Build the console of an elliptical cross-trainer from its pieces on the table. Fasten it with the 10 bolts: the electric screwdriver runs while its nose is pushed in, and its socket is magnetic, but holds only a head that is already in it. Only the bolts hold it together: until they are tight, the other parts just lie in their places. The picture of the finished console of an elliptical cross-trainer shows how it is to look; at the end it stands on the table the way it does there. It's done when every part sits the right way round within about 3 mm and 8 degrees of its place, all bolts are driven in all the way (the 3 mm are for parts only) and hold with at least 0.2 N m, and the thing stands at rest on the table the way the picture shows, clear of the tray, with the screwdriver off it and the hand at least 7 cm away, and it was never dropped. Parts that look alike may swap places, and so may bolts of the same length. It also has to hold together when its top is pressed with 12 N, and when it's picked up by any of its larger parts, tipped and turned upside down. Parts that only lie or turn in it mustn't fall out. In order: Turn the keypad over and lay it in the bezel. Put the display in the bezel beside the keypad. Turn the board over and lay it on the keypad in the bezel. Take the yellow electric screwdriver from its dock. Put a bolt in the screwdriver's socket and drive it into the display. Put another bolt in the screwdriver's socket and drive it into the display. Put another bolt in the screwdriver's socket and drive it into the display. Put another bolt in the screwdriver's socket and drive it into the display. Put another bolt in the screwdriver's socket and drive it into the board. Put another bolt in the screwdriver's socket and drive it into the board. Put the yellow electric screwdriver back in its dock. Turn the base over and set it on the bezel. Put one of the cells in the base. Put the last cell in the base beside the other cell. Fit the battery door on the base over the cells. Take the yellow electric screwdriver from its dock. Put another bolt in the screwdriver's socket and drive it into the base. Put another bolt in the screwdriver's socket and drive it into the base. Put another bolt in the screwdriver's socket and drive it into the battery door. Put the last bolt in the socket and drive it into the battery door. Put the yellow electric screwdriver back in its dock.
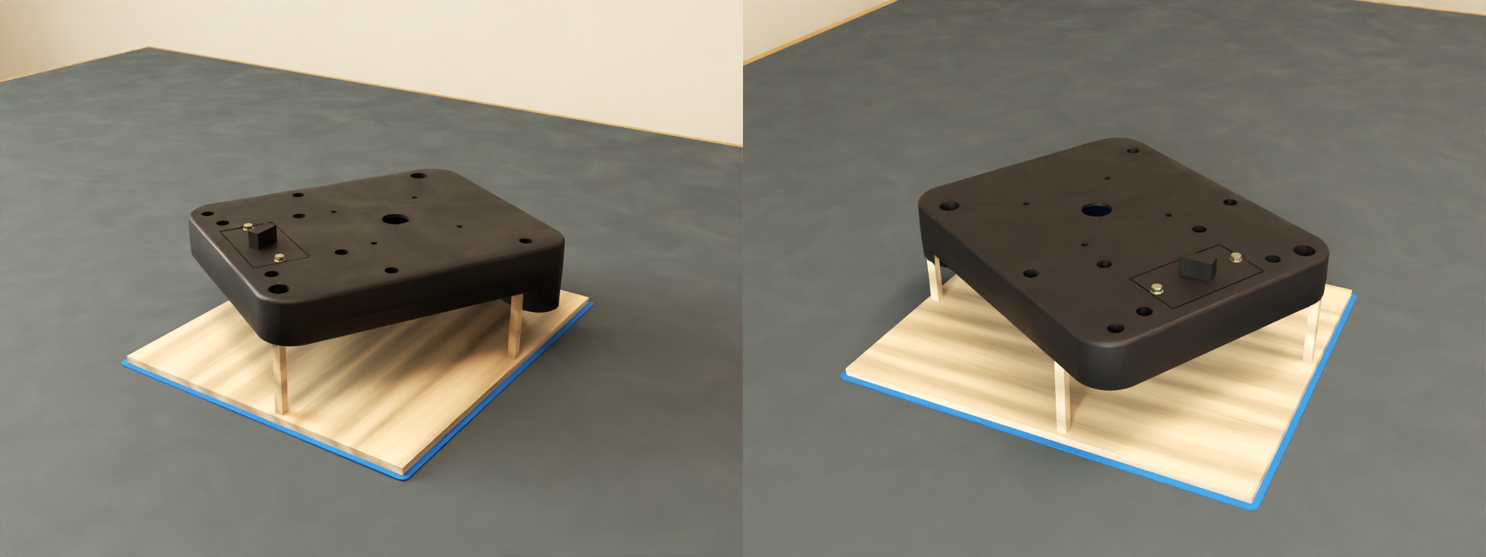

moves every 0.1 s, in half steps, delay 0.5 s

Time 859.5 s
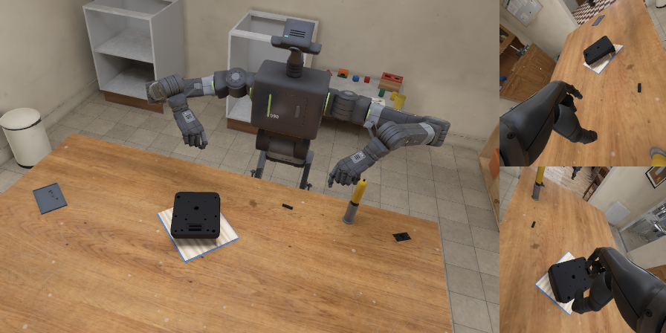C540 R462706524499600500569501428031t516515607i516578608m506544574r490540566l479539559e416699599 L591708486499600499597501524052t515499624i515408625m507456574r490460566l479461559e674681532

hold
hold
hold
hold
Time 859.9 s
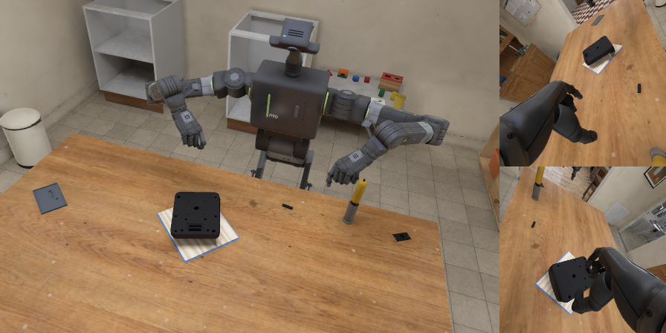C540 R460707524500600500569500428031t516515607i516578608m506544574r490540566l479539559e415699599 L589708486500600499597501524052t515499624i515408625m507456574r490460566l479461559e674682532

hold
hold
hold
hold
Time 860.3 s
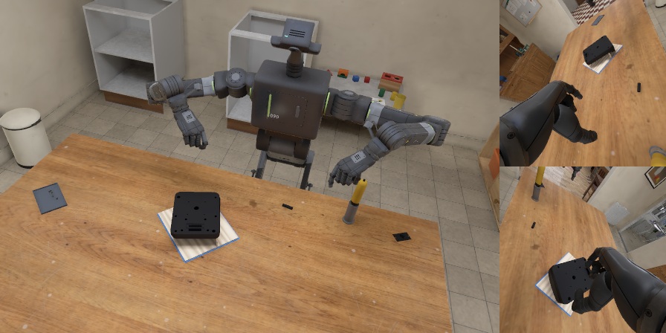C540 R461707524500600500569500428031t516515607i516578608m506544574r490540566l479539559e415699599 L590708486499600499597501524052t515499624i515408625m507456574r490460566l479461559e674682532

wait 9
Rt499498502i499502502
R513508500500498500500
R529518500500496500500t500499501
R554534501500494500500
R573546500500492500500
R587558499500490500500
R594562500500488500500
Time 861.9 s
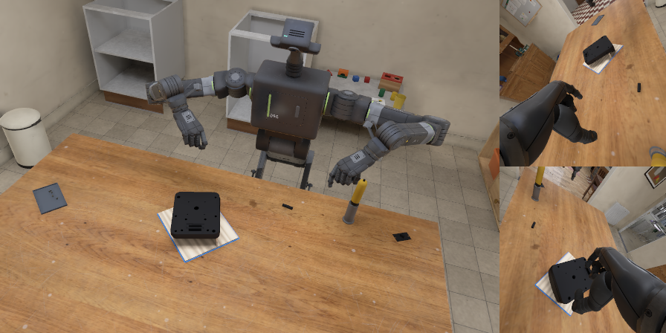C540 R461707524500600500569500428033t515514609i515580609m506544574r490540566l479539559e415699599 L589708486499600499597501524052t515499624i515408625m507456574r490460566l479461559e674682532

R596564499499488498500
R598562501499488498500
R596560501499490498500
R596560501500490500500
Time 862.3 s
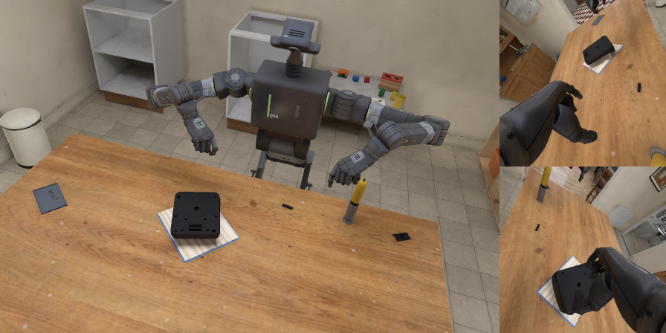C540 R473716524499600500573501431033t515514608i515580610m506544574r490540566l479539559e417704594 L589708486499600499597501524052t515499624i515408625m507456574r490460566l479461559e674682532

R594558502500490500500
R594556502498488501500
R592558502498488499500
R592560502499488498500
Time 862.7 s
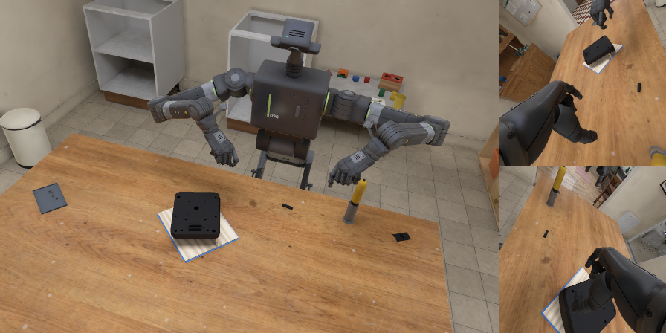C540 R492728524500600500578500437033t515514608i515580610m506544574r490540566l479539559e422713584 L590708486499600499597501524052t515499624i515408625m507456574r490460566l479461559e674682532

R592560502499488498500
R594558502500488500500
R594560502498490501500
R592560502498490501500
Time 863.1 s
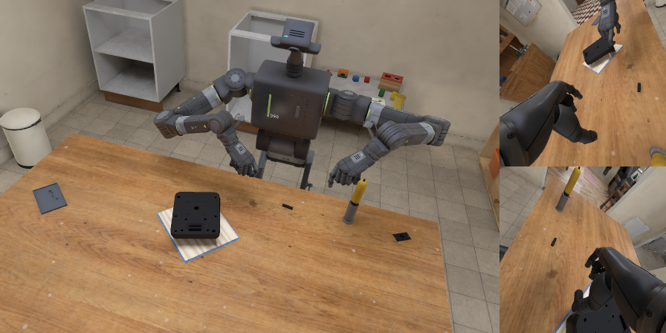C540 R511740524499600500582500443033t515514608i515580610m506544574r490540566l479539559e430723573 L590708486499600499597501524052t515499624i515408625m507456574r490460566l479461559e674682532

R587560504499490498500
R578558504499490498500
R564558504499492498500
R546554501498494499500
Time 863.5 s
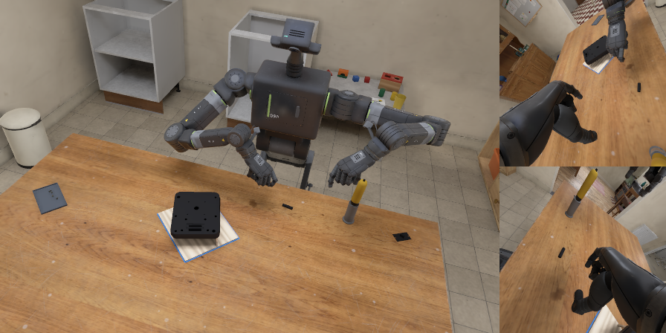C540 R529752524499600500587501450033t515514608i515580610m506544574r490540566l479539559e443733564 L590708486499600499597501524052t515499624i515408625m507456574r490460566l479461559e674682532

R525546499
R510536499
R500520500500500500500
hold
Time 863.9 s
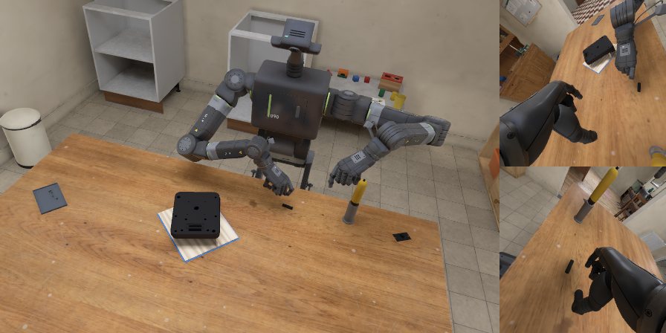C540 R545764524500600501590500456033t515514608i515580610m506544574r490540566l479539559e455741561 L590708486499600499597501524052t515499624i515408625m507456574r490460566l479461559e674682532

hold
R499500502
hold
hold
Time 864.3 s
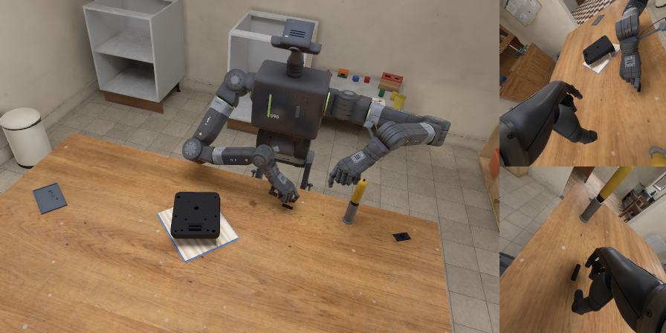C540 R548771524500600500590500457033t515514608i515580610m506544574r490540566l479539559e458744562 L590708486499600499597501524052t515499624i515408625m507456574r490460566l479461559e674682532

hold
hold
hold
hold
hold
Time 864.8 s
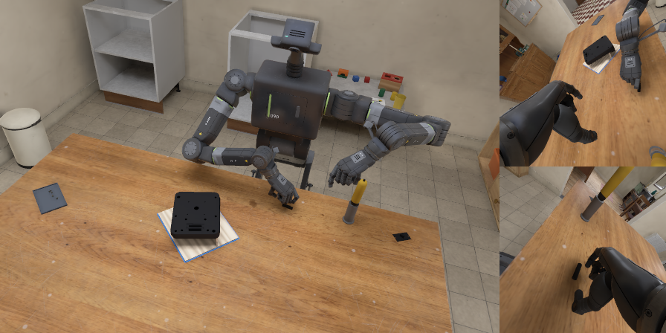C540 R548771524500600500590500457033t515514608i515580610m506544574r490540566l479539559e458744563 L590708486499600499597501524052t515499624i515408625m507456574r490460566l479461559e674682532

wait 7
R500498500
R503500497
R507502496
R512504497
R512504497
R512504497
R509502495
R510502497
R510504497
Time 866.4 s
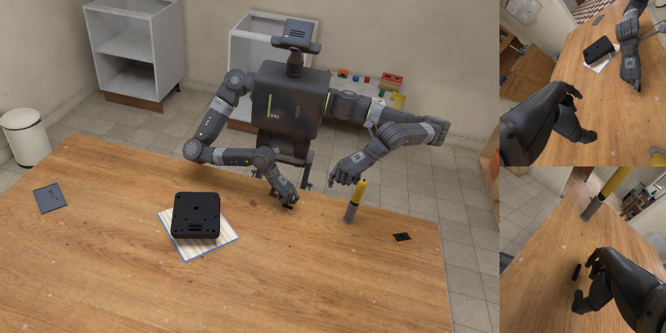C540 R549772523500600500590500457033t515514608i515580610m506544574r490540566l479539559e459745562 L590708486499600499597501524052t515499624i515408625m507456574r490460566l479461559e674682532

R510504497
R509504495
R507506496
R504508499
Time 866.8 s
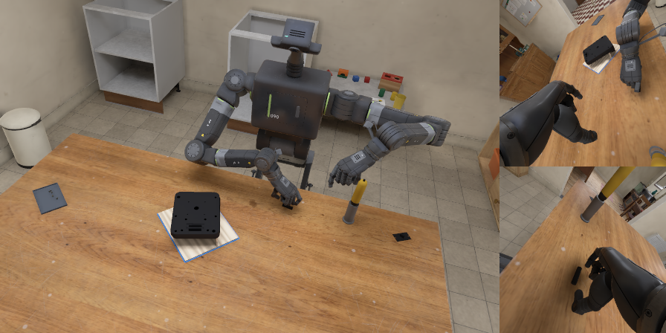C540 R552773522500600500590500457033t515514608i515580610m506544574r490540566l479539559e461745561 L590708486499600499597501524052t515499624i515408625m507456574r490460566l479461559e674682532

R502510501
R501510502
R500512500
R500512500
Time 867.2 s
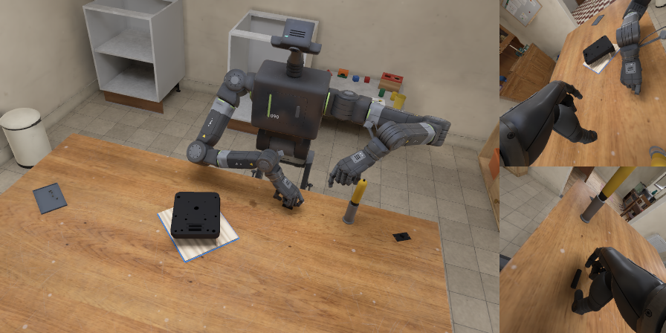C540 R554774522500600500590500457033t515514608i515580610m506544574r490540566l479539559e463746560 L590708486499600499597501524052t515499624i515408625m507456574r490460566l479461559e674681532

R498512501
R498510501
R498510501
R500510500
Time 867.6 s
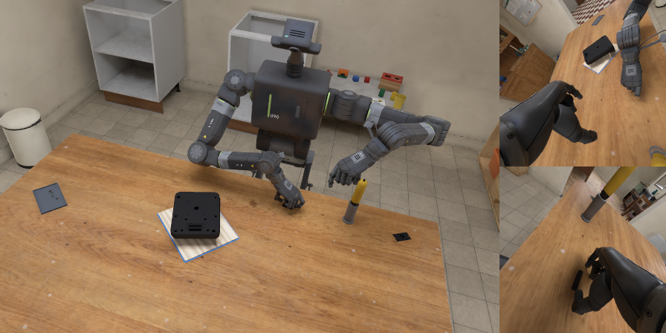C540 R555776521500600500590500457033t515514608i515580610m506544574r490540566l479539559e463746561 L590708486499600499597501524052t515499624i515408625m507456574r490460566l479461559e674681532

R500512500
R500512500
R498510501
R498498501
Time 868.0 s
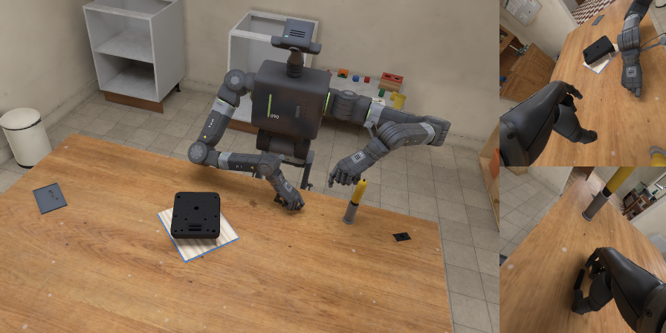C540 R555778521500600500590500457033t515514608i515580610m506544574r490540566l479539559e463747562 L590708486499600499597501524052t515499624i515408625m507456574r490460566l479461559e674681532

hold
Rt500500501
hold
hold
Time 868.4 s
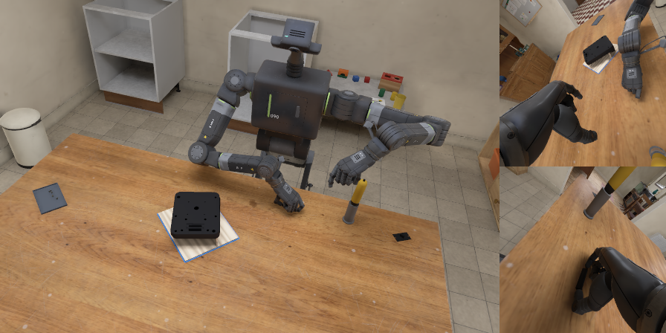C540 R555781521500600500590500457033t515514608i515580609m506544574r490540566l479539559e464748562 L590708486499600499597501524052t515499624i515408625m507456574r490460566l479461559e674681532

hold
hold
hold
hold
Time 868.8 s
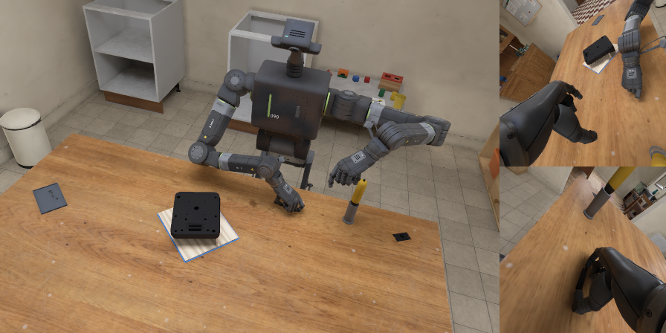C540 R555780521500600500590500457033t515514609i515580610m506544574r490540566l479539559e464748562 L590708486499600499597501524052t515499624i515408625m507456574r490460566l479461559e674682532

R499496502t500499499
R497494503t500501498i500498499
Rt501505497i501495498
R498496501i501495498
Rt501504499
Rt500503500i500497500
Rt500502500i500497499m500500499
Rm500500497r500500498l500500498
Rt500503500i500497499r500500497
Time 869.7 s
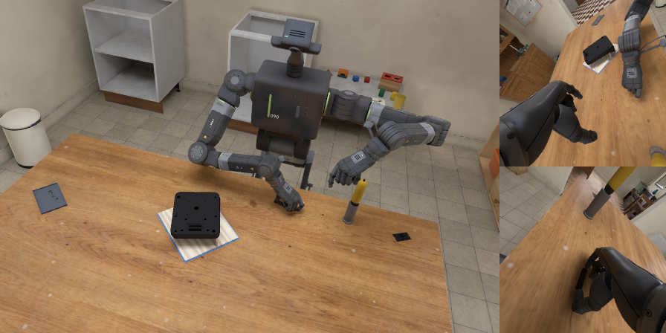C540 R555780521500600500590500457028t516517607i516577608m506544574r490540566l479539559e463747562 L590708486499600499597501524052t515499624i515408625m507456574r490460566l479461559e674682532

Rm500500497l500500497
R498494501t500503499m500500497r500500497
R499486502m500500497l500501498
R499478502r500501498
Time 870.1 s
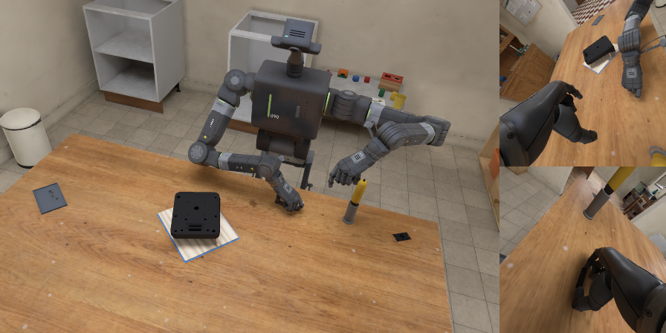C540 R555780521500600500590500457026t516519607i516575608m506544573r490540566l479539559e464747562 L590708486499600499597501524052t515499624i515408625m507456574r490460566l479461559e674681532

R499472502l500501499
R498466501m500500499
R499460498r499501499
R499462498
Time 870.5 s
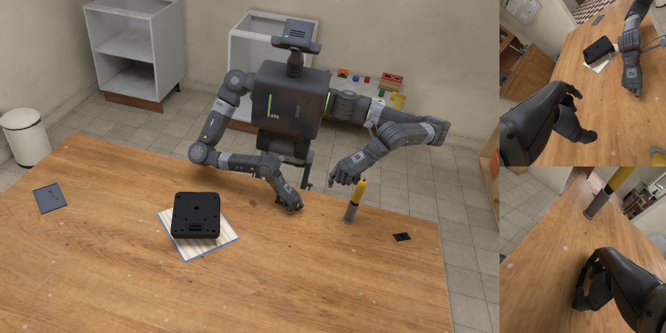C540 R555779521500600500590500457025t516519607i516575608m506544569r491540562l479539556e463747562 L590708486499600499597501524052t515499624i515408625m507456574r490460566l479461559e674682532

R500468500
R499478502
hold
R498496501
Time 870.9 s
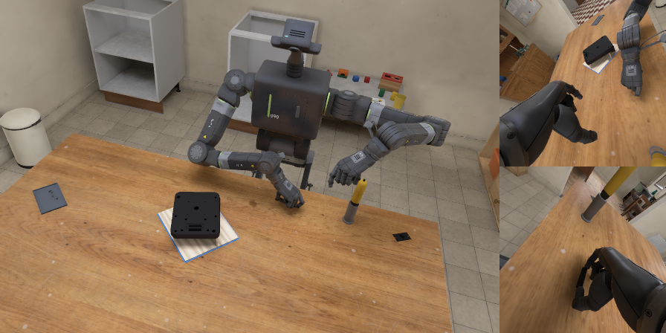C540 R555774521500600500590500457025t516519606i516575608m506544567r491541560l479540555e464746560 L590708486499600499597501524052t515499624i515408625m507456574r490460566l479461559e674681532

hold
hold
hold
hold
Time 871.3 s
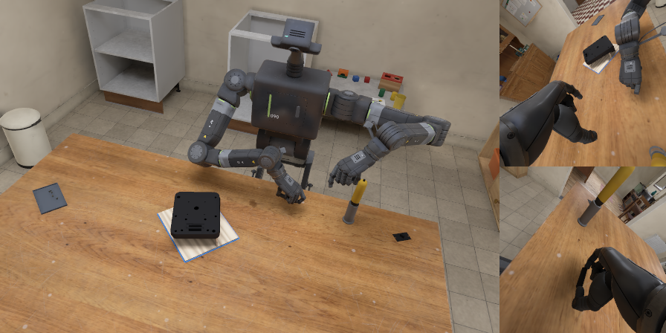C540 R555769521500600500590500457025t516519606i516575608m506544567r490541560l478540555e464744558 L590708486499600499597501524052t515499624i515408625m507456574r490460566l479461559e674681532

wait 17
Rt501502500
hold
hold
hold
hold
hold
hold
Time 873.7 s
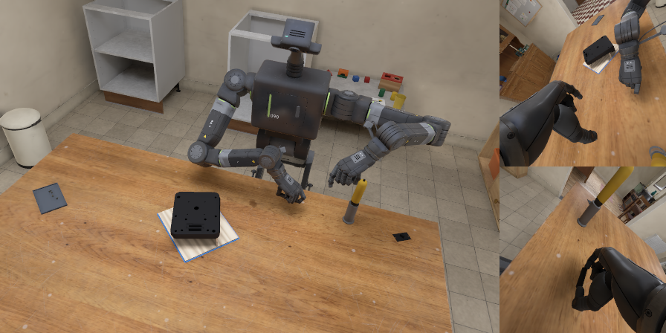C540 R555769521500600500590500457025t517519606i516575608m506544567r490541560l478540555e464744558 L590708486499600499597501524052t515499624i515408625m507456574r490460566l479461559e674681532

Rt499502499
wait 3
Rt500502500
hold
R495496497500504500500
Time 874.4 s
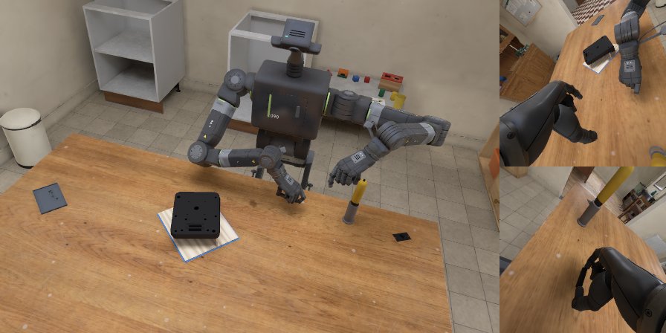C540 R555769521500600500590500457025t516519606i516575608m506544567r490541560l478540555e464744558 L590708486499600499597501524052t515499624i515408625m507456574r490460566l479461559e674681532

R488490493499510498500
R475482486499520498500
R463476482499530498500
R456470477500536500500
R450468477500540500500
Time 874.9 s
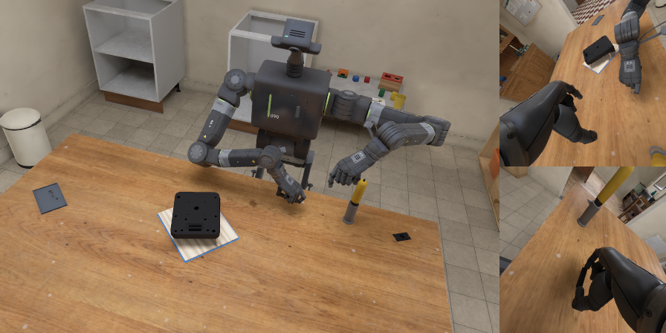C540 R555768521500600500590500456025t516519607i516575608m506544567r490541560l478540555e464744558 L590708486499600499597501524052t515499624i515408625m507456574r490460566l479461559e674682532

R449468475498542501500
R449470475498542501500
R451474475500542500500
R452476472500542500500
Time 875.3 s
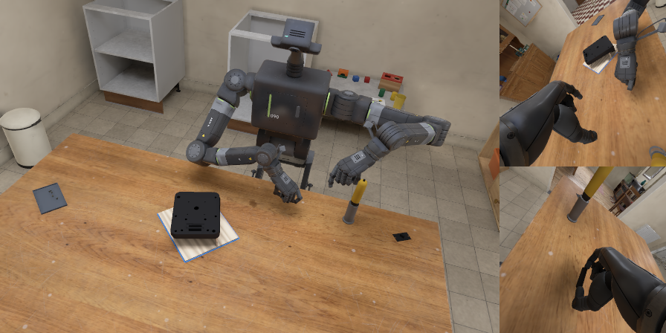C540 R549765518501600500581499441025t516519607i516575608m506544567r490541560l478540555e461744559 L590708486499600499597501524052t515499624i515408625m507456574r490460566l479461559e674682532

R450478471499542498500
R448478473499542498500
R447478474500542500500
R449480475500542500500
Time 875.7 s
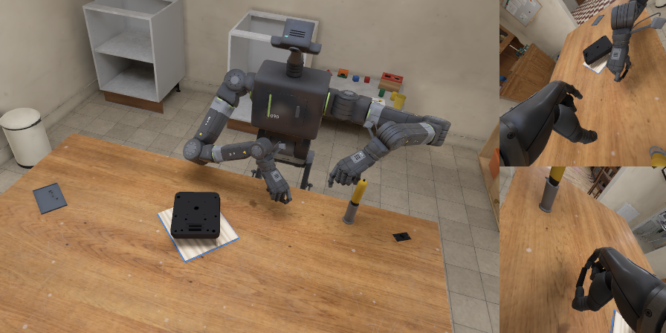C540 R539759513501600499561499421025t516519607i516575608m506544567r490541560l478540555e459744561 L590708486499600499597501524052t515499624i515408625m507456574r490460566l479461559e674682532

R450480473500542500500
R450482473498542501500
R450482471498542501500
R450484473500542500500
